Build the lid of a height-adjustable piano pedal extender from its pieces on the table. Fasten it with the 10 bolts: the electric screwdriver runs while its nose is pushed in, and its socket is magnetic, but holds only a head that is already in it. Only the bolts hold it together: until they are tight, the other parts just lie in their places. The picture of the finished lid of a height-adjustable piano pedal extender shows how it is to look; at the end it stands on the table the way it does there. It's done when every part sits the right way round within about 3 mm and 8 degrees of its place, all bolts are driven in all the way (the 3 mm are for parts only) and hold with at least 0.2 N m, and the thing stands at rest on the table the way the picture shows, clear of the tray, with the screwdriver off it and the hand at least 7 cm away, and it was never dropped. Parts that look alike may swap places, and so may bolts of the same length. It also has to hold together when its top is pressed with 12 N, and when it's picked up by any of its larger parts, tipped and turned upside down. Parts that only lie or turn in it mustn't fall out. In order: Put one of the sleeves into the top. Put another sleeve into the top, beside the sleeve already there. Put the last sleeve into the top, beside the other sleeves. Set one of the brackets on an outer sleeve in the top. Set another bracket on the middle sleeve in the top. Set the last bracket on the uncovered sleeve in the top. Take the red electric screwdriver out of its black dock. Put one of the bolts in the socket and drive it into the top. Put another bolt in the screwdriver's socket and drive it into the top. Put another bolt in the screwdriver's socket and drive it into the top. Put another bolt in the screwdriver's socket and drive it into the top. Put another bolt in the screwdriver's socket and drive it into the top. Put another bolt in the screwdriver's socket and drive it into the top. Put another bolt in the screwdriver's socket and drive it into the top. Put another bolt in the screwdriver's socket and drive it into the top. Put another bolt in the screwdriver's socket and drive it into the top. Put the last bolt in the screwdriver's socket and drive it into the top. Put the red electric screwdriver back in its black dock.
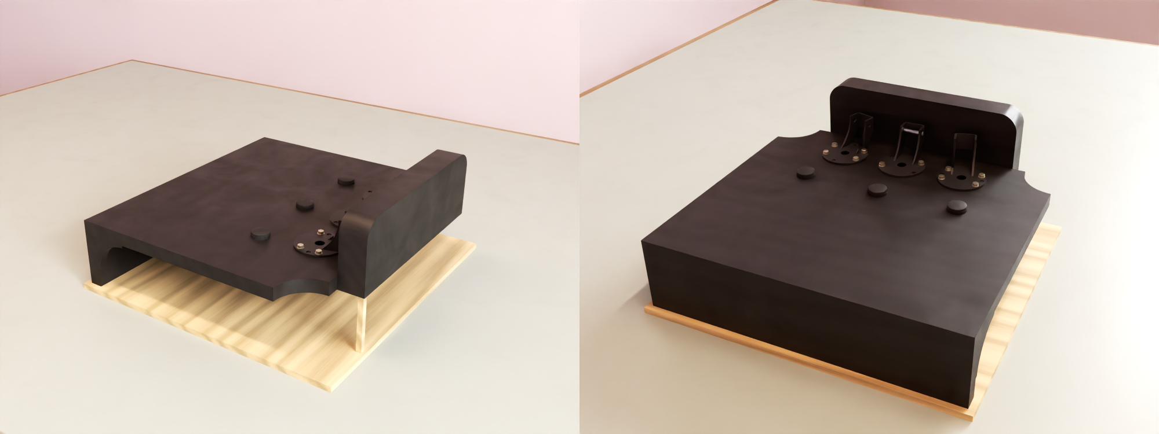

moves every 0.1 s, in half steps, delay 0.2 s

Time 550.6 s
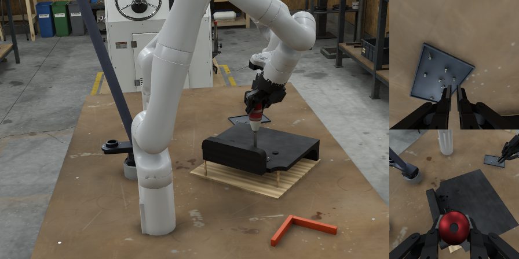C523 R543644628469582548585501553037e504534577 L559696752477595478569500427010e530559759

hold
hold
hold
hold
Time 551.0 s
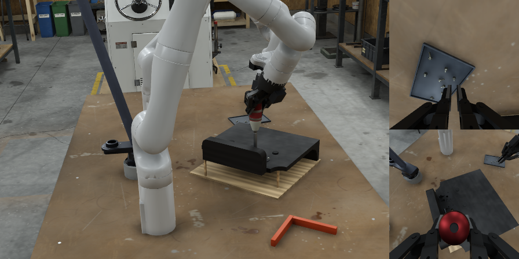C523 R543644628469582548585501553037e504534578 L559696752477595478569500427010e530559759

hold
R498508499
hold
hold
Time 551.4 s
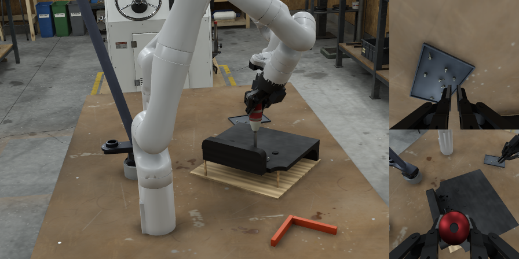C523 R543644628469582548585501553037e504534578 L559696752477595478569500427010e530559759

hold
hold
R500508500
hold
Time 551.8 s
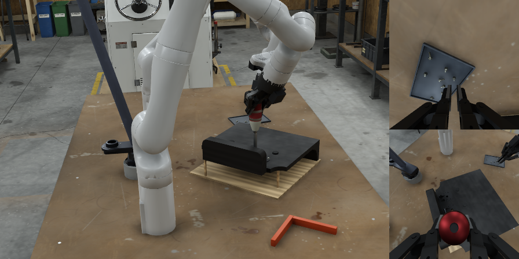C523 R543644628469582549585500553037e504534577 L559696752477595478569500427010e530559759

R502508501
R500508500
hold
hold
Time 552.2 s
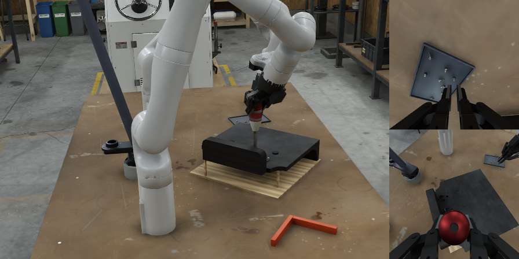C523 R543645628469582549585501553037e504534577 L559696752477595478569500427010e530559759

hold
R498508499
hold
hold
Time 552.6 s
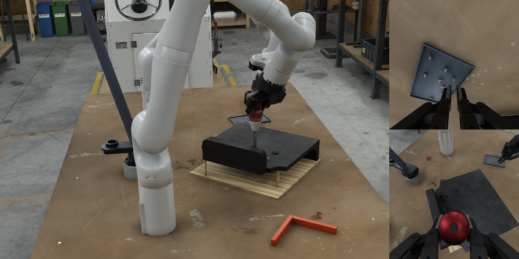C523 R543645628469582549585500553037e504534577 L559696752477595478569500427010e530559759

hold
hold
R499508502
hold
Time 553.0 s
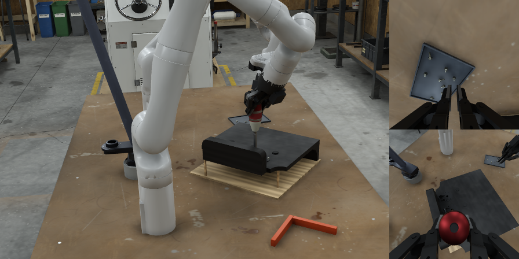C523 R543645627469582549585500553037e504534577 L559696752477595478569500427010e530559759

hold
hold
hold
R500508500
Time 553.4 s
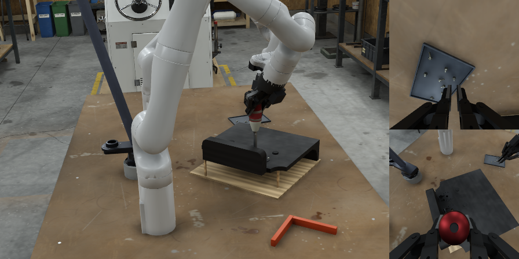C523 R543645628469582548585500553037e504534578 L559696752477595478569500427010e530559759

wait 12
R498508499
hold
hold
R500508500
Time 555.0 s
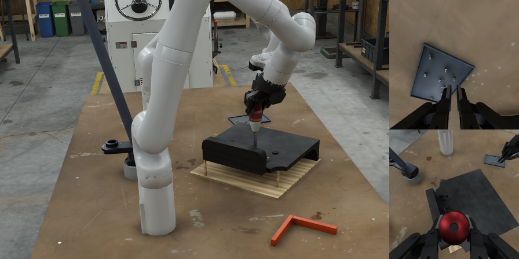C523 R543645628469582549585500553037e504534578 L559696752477595478569500427010e530559759

hold
hold
hold
hold
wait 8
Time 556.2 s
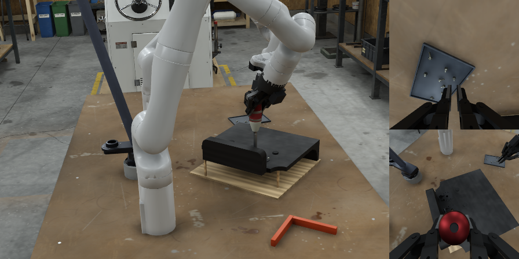C523 R543645628469582549585500553037e504534577 L559696752477595478569500427010e530559759

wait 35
R498506499 L500502500
R498504499 L500506500502498501500
R498500499 L501510498
R500496500 L501512498500498500500
R500490500 L500512500
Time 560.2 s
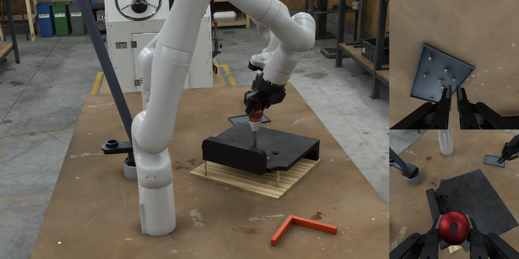C523 R543645627469582549585500553037e504534577 L559697752477595478569500428010e530560758

R500486500 L498510499
R500476500 L499508497
R501474498 L498506499
R501478498
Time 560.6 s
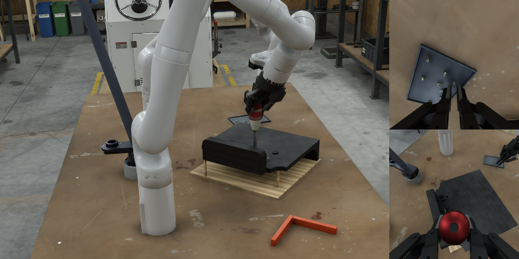C523 R543643628469582549585500553037e503534577 L559699751477595478570500428010e531561759

R500484500 L499502502
R500490500 L502502501
R497494501
hold
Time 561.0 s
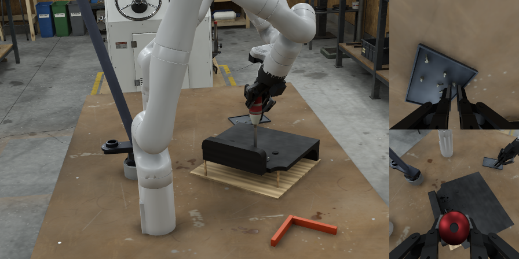C523 R543639627469582549585500553037e501533577 L559700751477595478570500428010e532561759

R500498500
hold
L502502501500500500495
L502502501500500500495
L500502500500500500495
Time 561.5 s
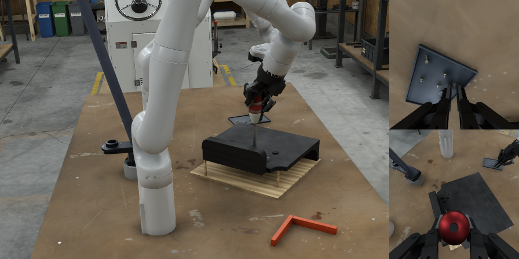C523 R542638627469582549585500553037e500533576 L559700751477595478570500428010e532561759

L500496500
hold
L500502500
hold
